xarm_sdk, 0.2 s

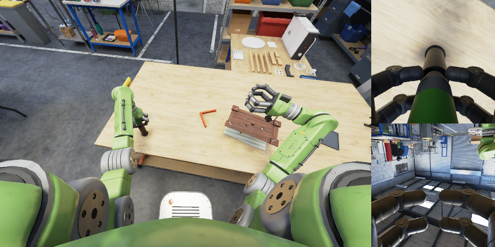R 501 -254 418, 57 82 0, -82 57 0, 13, tips 18 -14 131, 18 14 131, -18 15 131, -18 -14 131. L 538 288 119, 1 -2 -100, -27 96 -2, 22, tips 19 20 130, 18 -18 130, -18 -15 130, -18 17 129. Base. Camera 104 1 799, 54 0 -84, 1 -100 0
right.set_servo_cartesian([501.0, -253.6, 417.8, -126.0, 89.7, -70.9])
right.set_gripper_position(86)
right.move_thumb(18.4, -14.5, 130.7)
right.move_index(18.4, 14.3, 130.6)
right.move_middle(-18.4, 14.7, 130.7)
right.move_ring(-18.4, -14.4, 130.6)
left.set_servo_cartesian([537.6, 288.1, 119.0, -178.6, 0.2, -164.2])
left.set_gripper_position(149)
left.move_thumb(19.1, 20.1, 129.7)
left.move_index(18.4, -18.0, 130.2)
left.move_middle(-18.4, -15.0, 129.6)
left.move_ring(-18.4, 16.7, 129.4)
base.move(0.0, 0.0, 0.0)

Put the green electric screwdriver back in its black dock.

right.set_servo_cartesian([500.4, -254.2, 418.0, -108.1, 89.7, -52.8])
right.move_thumb(18.4, -14.4, 130.9)
right.move_index(18.4, 13.9, 131.0)
right.move_middle(-18.4, 14.8, 130.7)
right.move_ring(-18.4, -14.6, 130.7)
left.set_servo_cartesian([536.0, 287.5, 118.0, -178.6, 0.0, -164.3])
left.set_gripper_position(360)
left.move_thumb(18.1, 35.1, 131.7)
left.move_index(18.4, -34.2, 130.1)
left.move_middle(-18.4, -42.0, 128.6)
left.move_ring(-18.4, 39.7, 129.4)
